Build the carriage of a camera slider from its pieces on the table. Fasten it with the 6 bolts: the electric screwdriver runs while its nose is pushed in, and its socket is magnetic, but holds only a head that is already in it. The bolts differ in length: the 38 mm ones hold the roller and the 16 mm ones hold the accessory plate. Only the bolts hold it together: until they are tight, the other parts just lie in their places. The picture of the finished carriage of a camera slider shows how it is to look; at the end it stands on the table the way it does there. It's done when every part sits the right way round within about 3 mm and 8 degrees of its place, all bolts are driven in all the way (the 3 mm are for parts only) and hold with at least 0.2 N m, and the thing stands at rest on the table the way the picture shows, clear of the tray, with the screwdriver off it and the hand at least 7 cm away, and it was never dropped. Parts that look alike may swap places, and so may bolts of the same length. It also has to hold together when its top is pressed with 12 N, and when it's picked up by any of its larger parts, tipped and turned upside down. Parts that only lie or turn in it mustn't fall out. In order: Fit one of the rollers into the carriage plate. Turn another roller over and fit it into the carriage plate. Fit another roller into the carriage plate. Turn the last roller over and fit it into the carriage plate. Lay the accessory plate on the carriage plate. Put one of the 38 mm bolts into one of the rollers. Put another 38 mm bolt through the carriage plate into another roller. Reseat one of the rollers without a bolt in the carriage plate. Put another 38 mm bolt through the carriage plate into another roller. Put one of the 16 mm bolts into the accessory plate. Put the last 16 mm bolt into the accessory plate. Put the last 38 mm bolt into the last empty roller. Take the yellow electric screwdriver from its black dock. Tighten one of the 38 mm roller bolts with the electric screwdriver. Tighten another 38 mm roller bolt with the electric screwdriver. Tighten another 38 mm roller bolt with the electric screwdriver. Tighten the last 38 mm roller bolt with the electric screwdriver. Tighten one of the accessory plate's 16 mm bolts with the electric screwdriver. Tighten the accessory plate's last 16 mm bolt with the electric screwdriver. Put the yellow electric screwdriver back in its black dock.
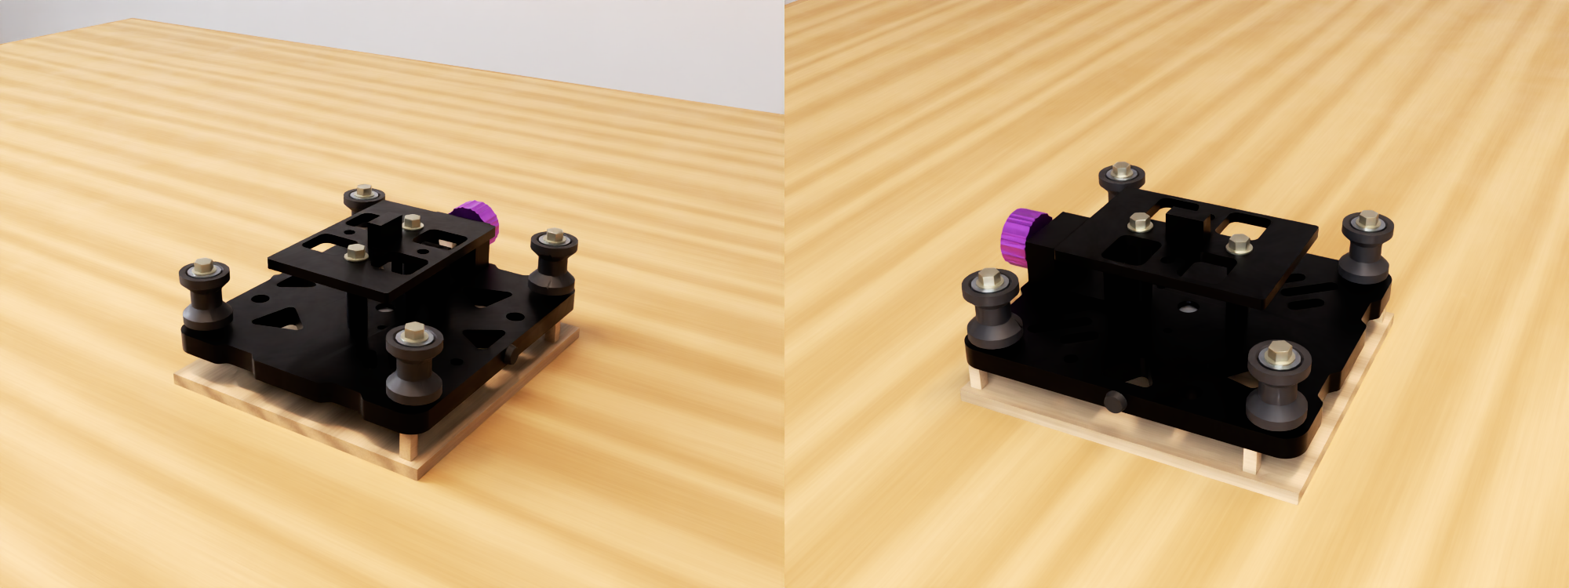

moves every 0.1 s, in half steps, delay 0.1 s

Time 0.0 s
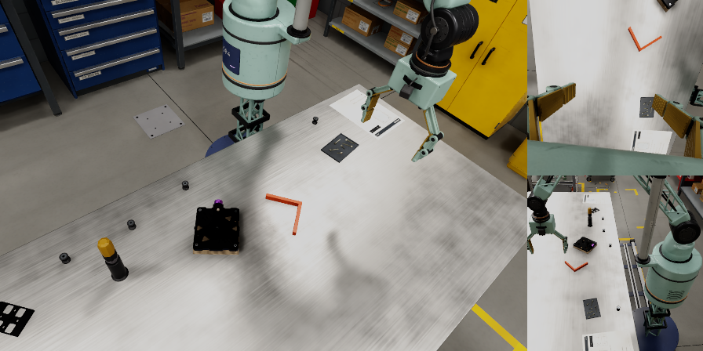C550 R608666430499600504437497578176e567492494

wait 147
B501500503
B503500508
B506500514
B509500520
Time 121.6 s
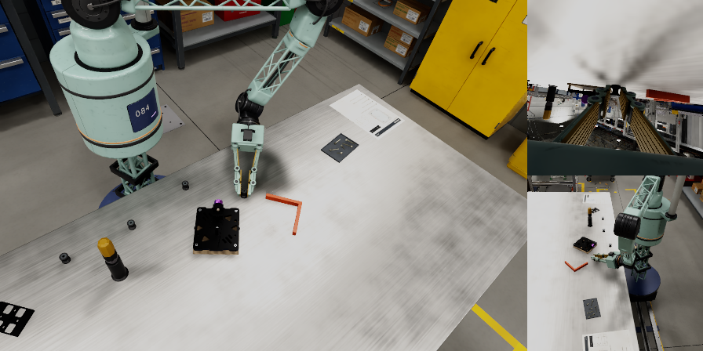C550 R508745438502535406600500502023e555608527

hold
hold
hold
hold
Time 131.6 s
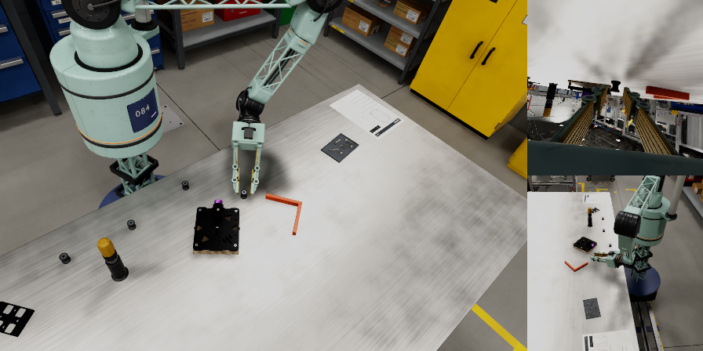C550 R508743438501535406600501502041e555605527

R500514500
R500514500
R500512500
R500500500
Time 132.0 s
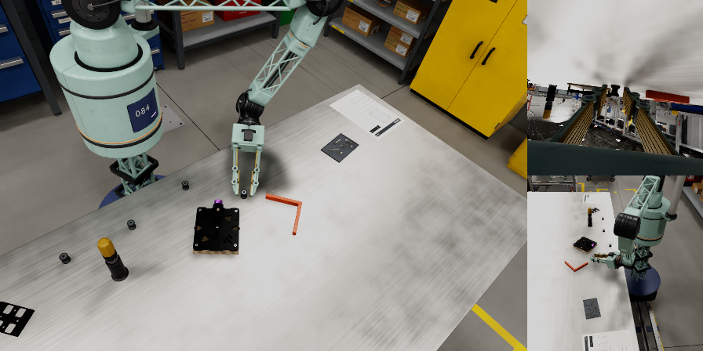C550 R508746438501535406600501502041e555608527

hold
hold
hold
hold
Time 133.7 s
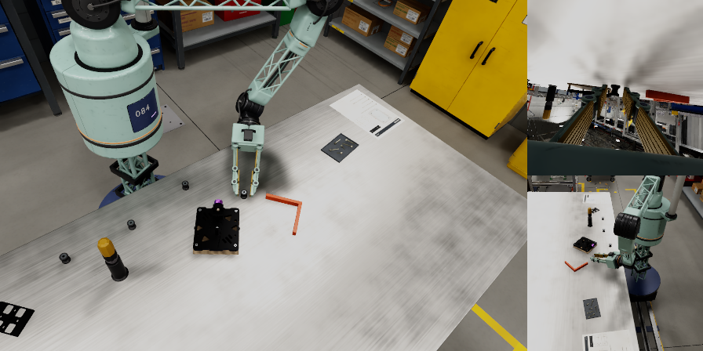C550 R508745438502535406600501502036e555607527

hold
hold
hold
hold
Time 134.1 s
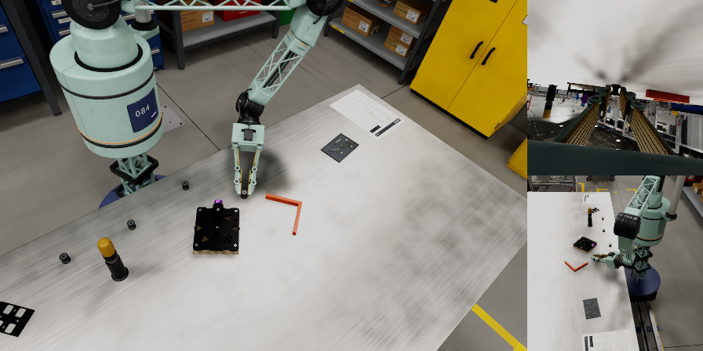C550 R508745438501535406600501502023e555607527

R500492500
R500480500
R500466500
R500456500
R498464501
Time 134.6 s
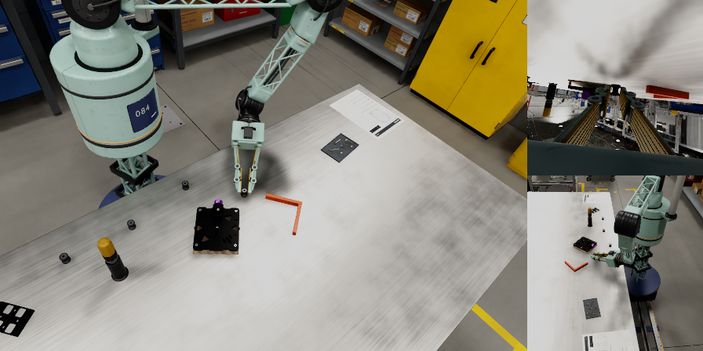C550 R508742438502536407600500502023e555603527

hold
R499498498
hold
hold
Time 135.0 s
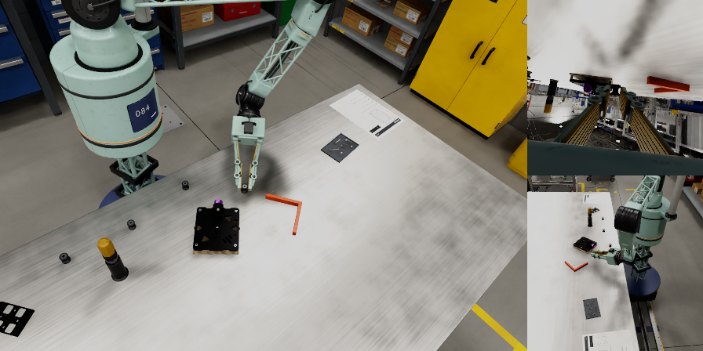C550 R508737438501536407600501502023e555598527

hold
hold
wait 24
R500496500
R500486500
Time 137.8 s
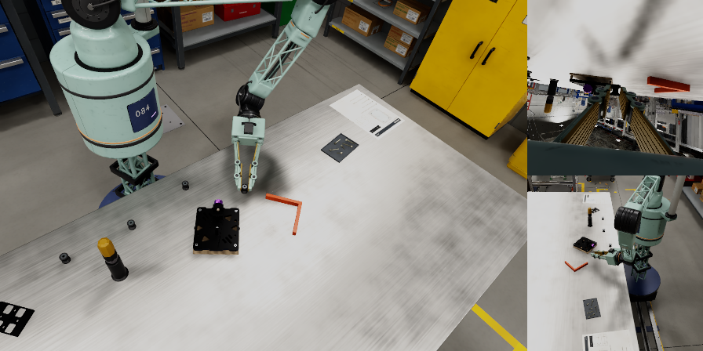C550 R508737438502535406600501502023e555599527

R497476492
R490468472500504500500
R485464448500506500500
R482466428500508500500
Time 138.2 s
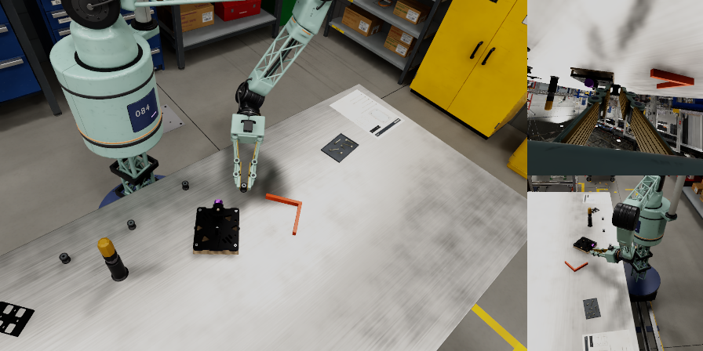C550 R507732434500536407600500501023e555594523

R482472421498508501500
R483486423497508499500
R482498439497508499500
R488514466
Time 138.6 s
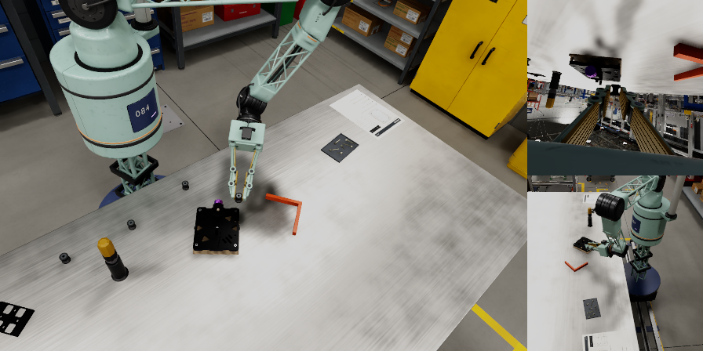C550 R503727419494537407600500494023e558588501

R494522489
R498516501
hold
hold
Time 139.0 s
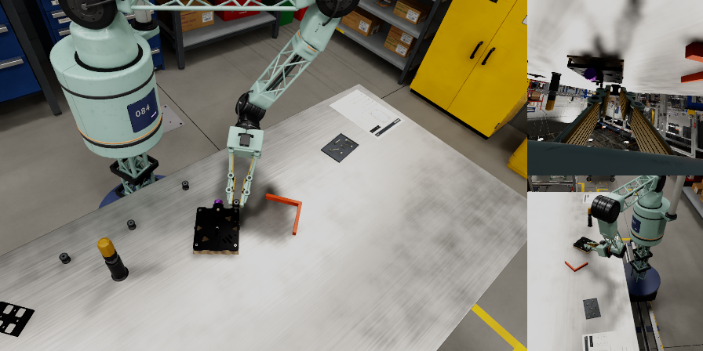C550 R502730416494535407600500493023e558593495

hold
hold
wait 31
R500502500
R500506500
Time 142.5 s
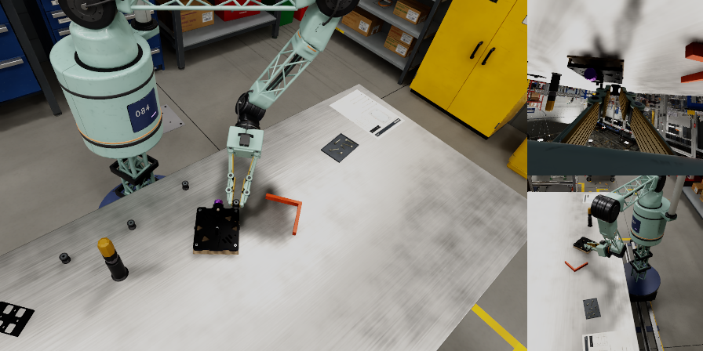C550 R502730416494536407600500493023e558592495

R500510500
R500510500
R500510500
R500510500
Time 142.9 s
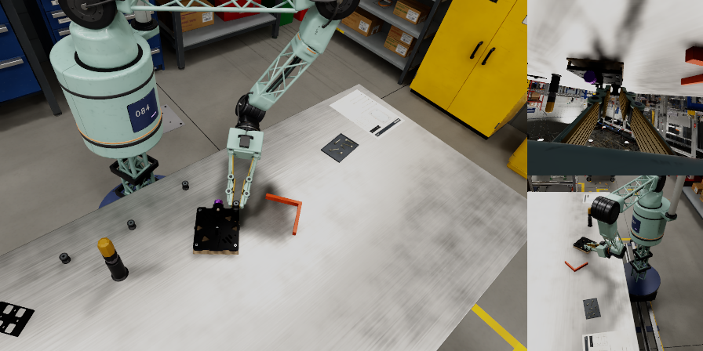C550 R502732416493535407600500493023e559594495

R500510500
R501508502
R503508501
R501510502
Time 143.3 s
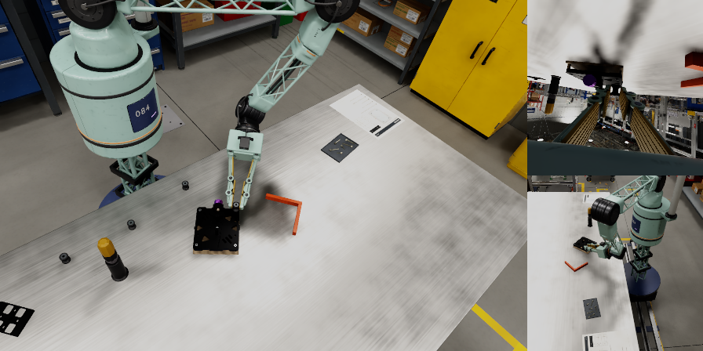C550 R502734416494536407600500493023e559596495

R500510500
R500508500
R500508500
hold
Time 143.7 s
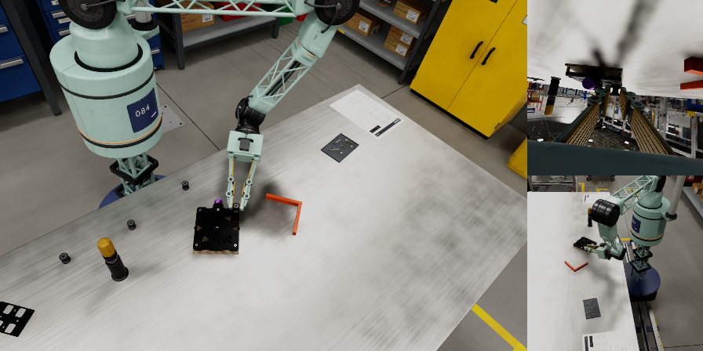C550 R502736416494536407600500493023e559598495

R500506500
R500506500
R500508500
R500506500
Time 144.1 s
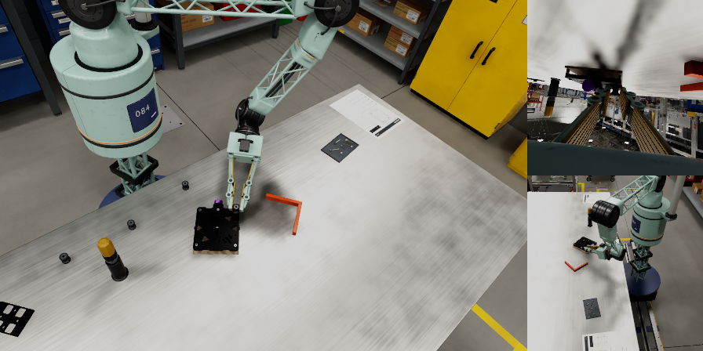C550 R502737416494535407600500493023e559599495

R500500500
hold
hold
hold
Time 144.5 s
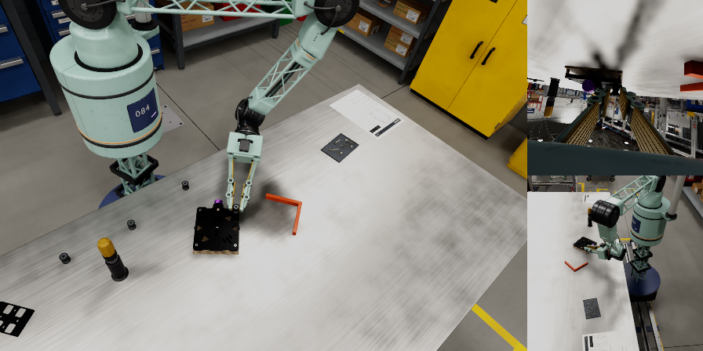C550 R502737416494536407600500493023e559599495

hold
hold
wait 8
R501500502
hold
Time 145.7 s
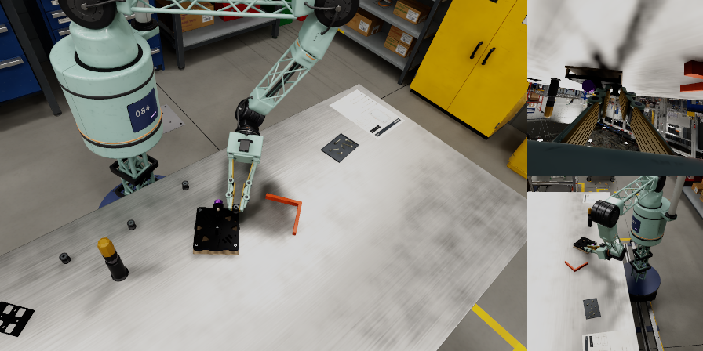C550 R502737416494536407600500493023e559599495

hold
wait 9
R500500500500500500514
R500500500500500500513
hold
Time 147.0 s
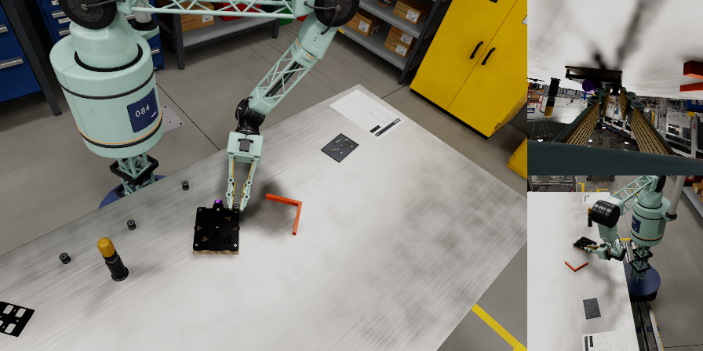C550 R502737416494536407600500493023e559599495

hold
R501498502
R501492508
R500482517
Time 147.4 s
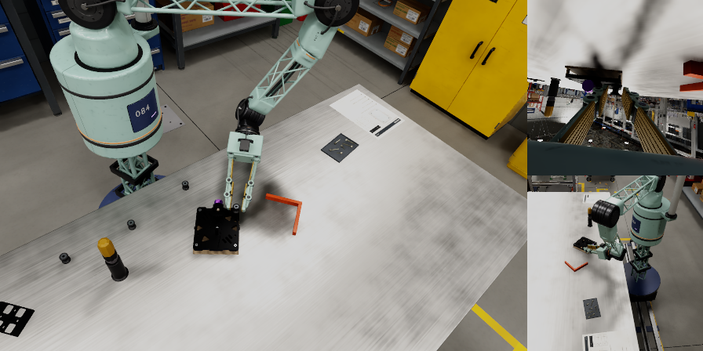C550 R502737416494536407600500493037e559599495

R502472529
R502468535
R501478527
R500490511
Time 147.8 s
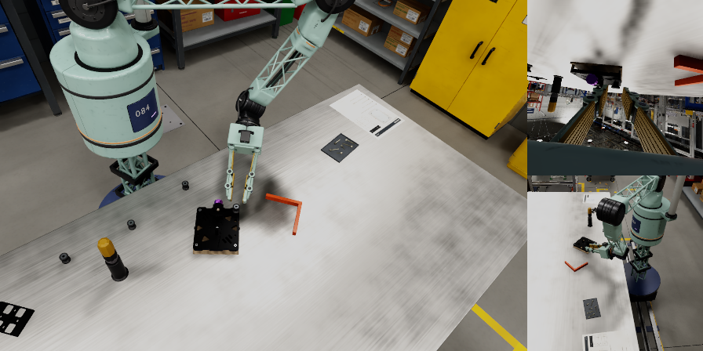C550 R502731422494536407600500494037e558594503

hold
hold
hold
hold
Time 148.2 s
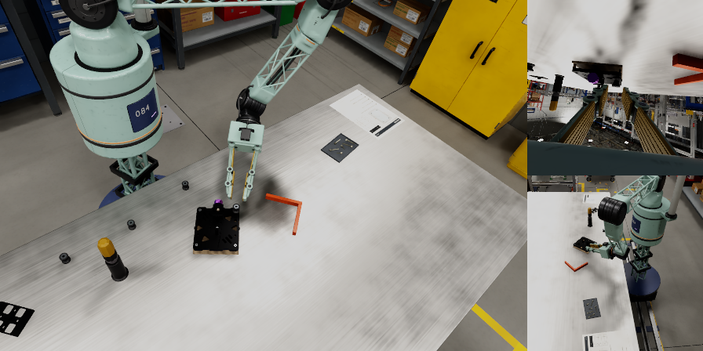C550 R502731423494536407600500493037e558592505

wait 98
R500498500
R501486502
R508474510502500499504
R527466533510496498500
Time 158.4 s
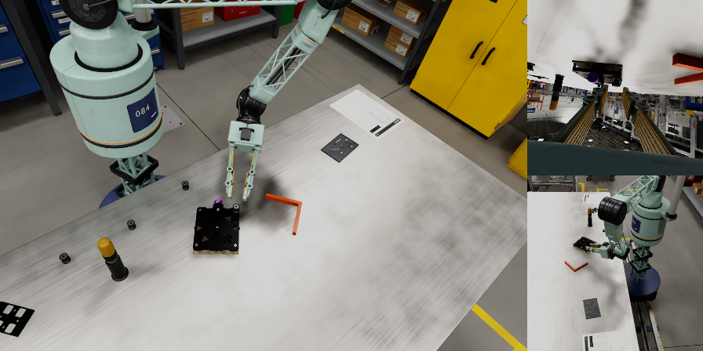C550 R502730423494536407600500493037e558591505

R547466559519494499500
R559470579527494499500
R565478585533494496500
R564482583539494496500
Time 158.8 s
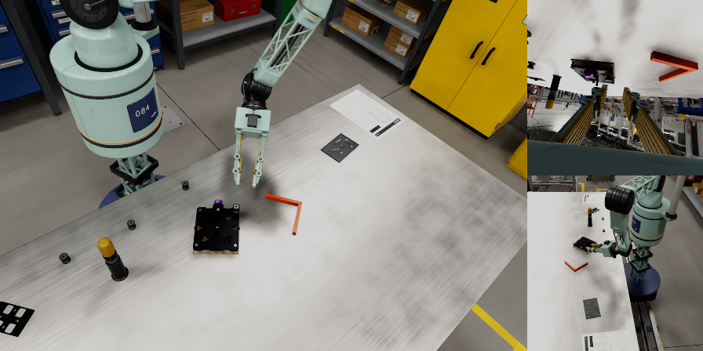C550 R510723433498546411600500497041e553573513

R561482580542494497500
R559484574544492497500
R558488572544492497500
R556490571545490496500
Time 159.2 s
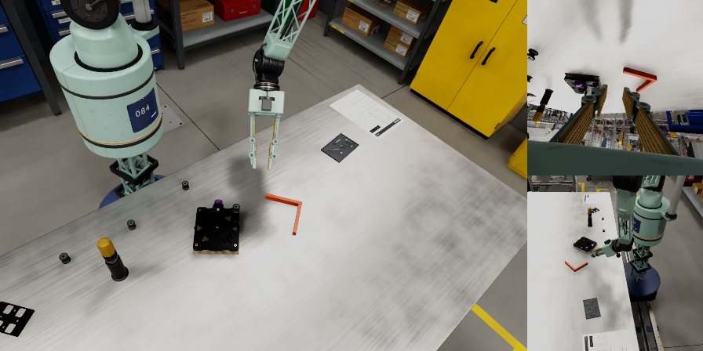C550 R523719450504567426600497502041e544547516

R555488574545488496500
R552486577544486497500
R549486580544484497500
R547486581542482497500
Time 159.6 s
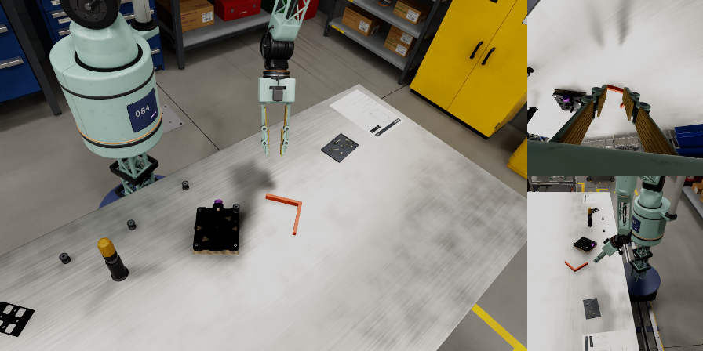C550 R534717465510584447599494509041e536528510

R542484580540478498500
R534484581535476498500
R525484580533476496500
R513486582530474500500
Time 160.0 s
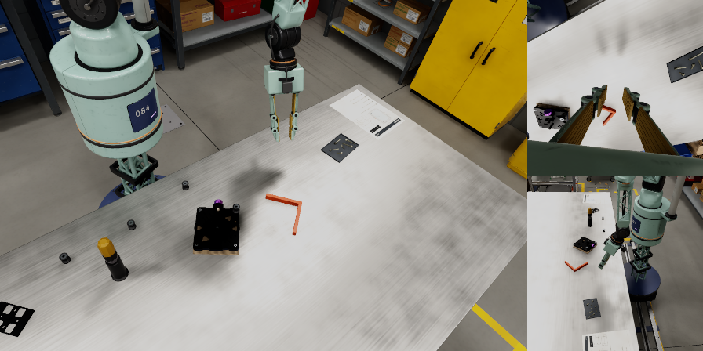C550 R542714482517594469597489521041e529516506

R505488583526472501500
R491490580524470502500
R475492577522470502500
R461496568521472505500
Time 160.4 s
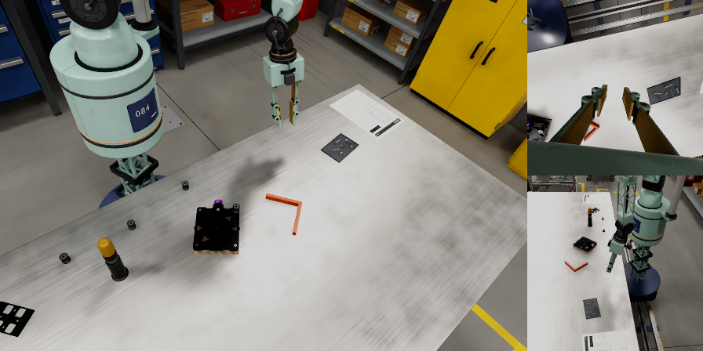C550 R543712498521597488592485537041e525511508

R449504557521476510500
R438508546519478512500
R431512534520480514500
R427516522519482517500
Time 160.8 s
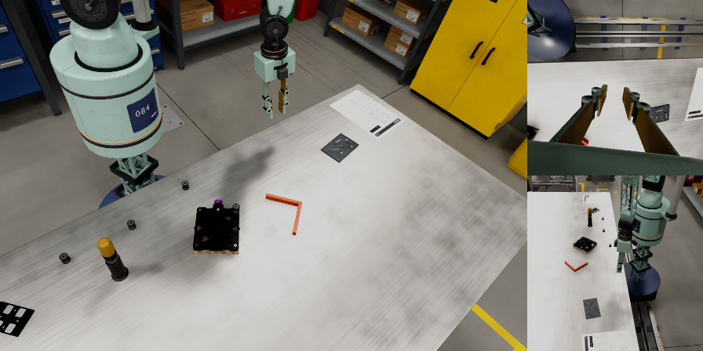C550 R533712511517599501584485552041e524510510

R426520508520484518500
R422520497518486521500
R422520484519490523500
R424520473517492524500
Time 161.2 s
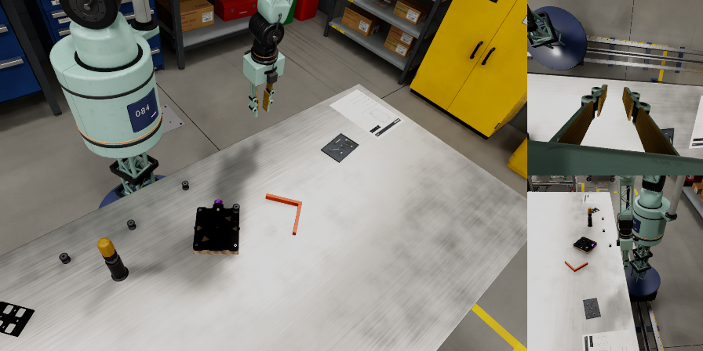C550 R518715513505599513579488560041e527514504

R422522467517492524500
R419526466517494524500
R417530465518498525500
R418532462520502527500
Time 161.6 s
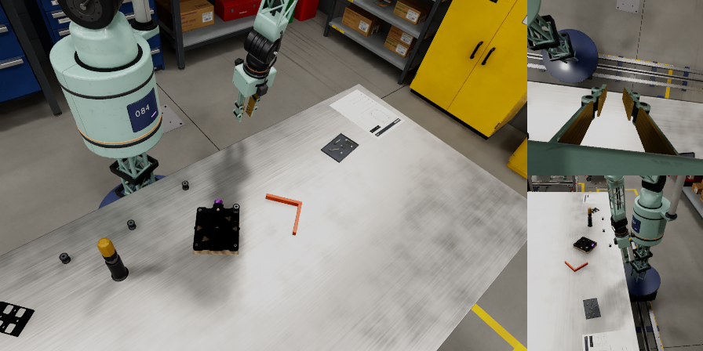C550 R503719508490597523577493563041e533521488

R417532460522506526500
R418530458524510525500
R423526458525512523500
R430522460527516520500
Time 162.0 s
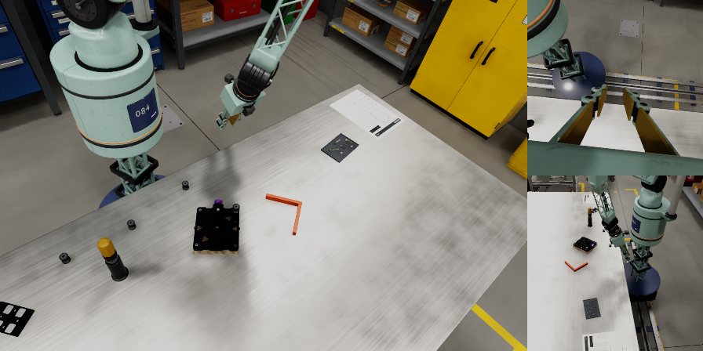C550 R487725500476590538580496559041e538536462

R439520463526518518500
R447518466525520516500
R452516469523522515500
R453516470522524513500
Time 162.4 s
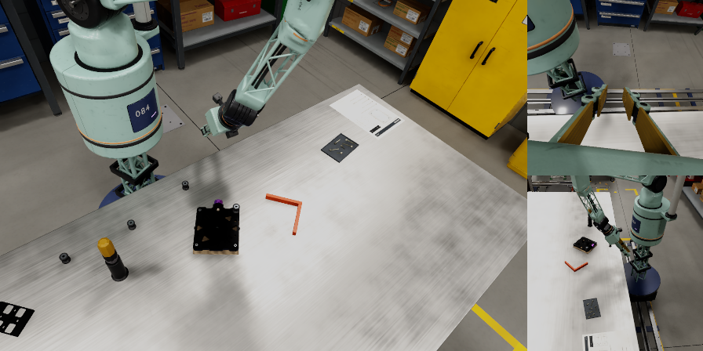C550 R474729492472578556588496548041e535553427

R454516474522524509500
R457514475522526507500
R462512478520526508500
R465514479519526506500
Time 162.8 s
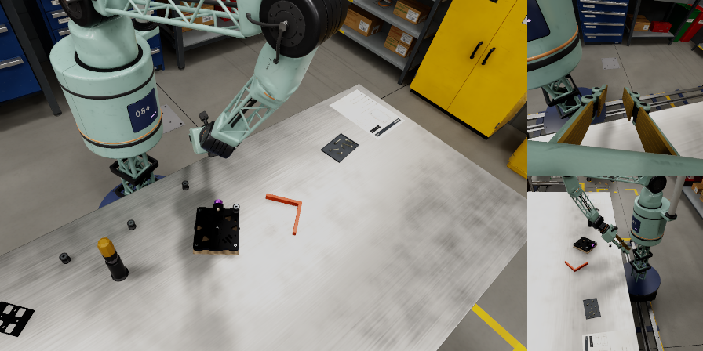C550 R464732486479565573595496531041e522570395

R465516481518528504500
R465514481517528505500
R469516479514528503500
R474520482513526501500
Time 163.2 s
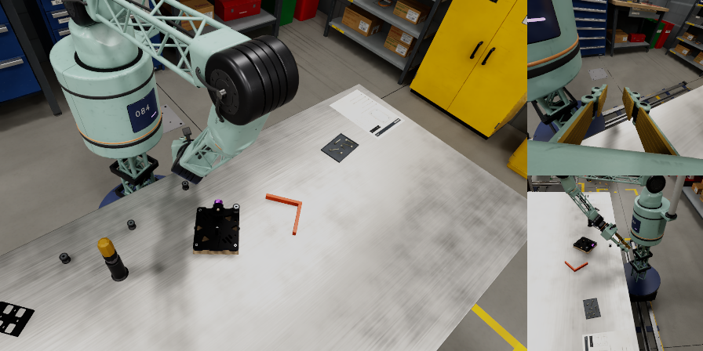C550 R457735482493554584599496511041e500587368

R479528484511520500500
R488532491
R496530495
R499518498
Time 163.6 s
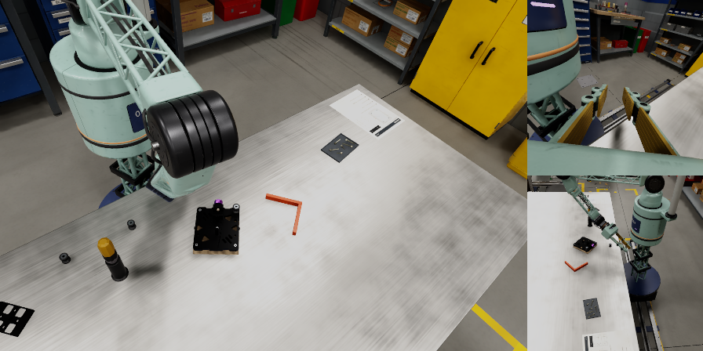C550 R452741479506547588600496496041e480601351

hold
hold
hold
R500500500500500500500
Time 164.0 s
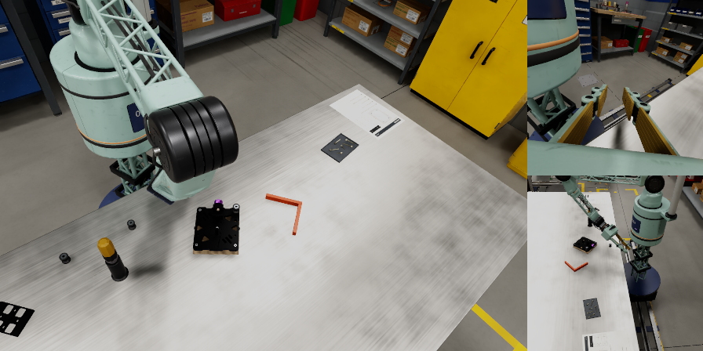C550 R452743479505548588600496496041e481602352

hold
hold
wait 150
R500498500
R501488497
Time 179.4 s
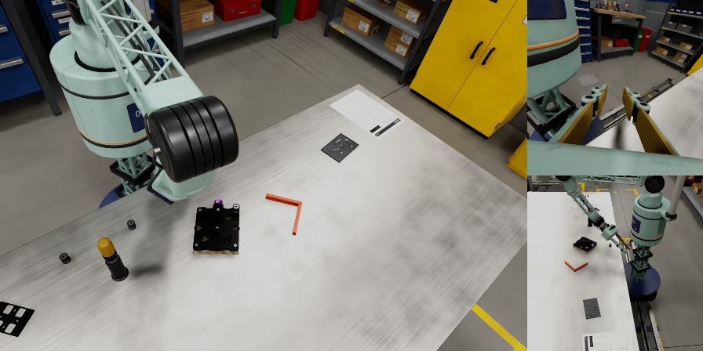C550 R452743479505548588600496496041e481602352

R502476493
R501468463494502500500
R502468429485504499500
R505474404480502499500
